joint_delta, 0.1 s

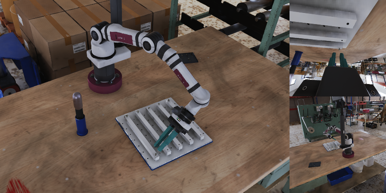R joints -14 71 54 -76 93 -80, 521 -53 64, -1 -76 -65, 100 -4 2, 13. Camera 1101 -553 968, -61 45 -65, 57 82 3

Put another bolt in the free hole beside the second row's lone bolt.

R461439605503501504503
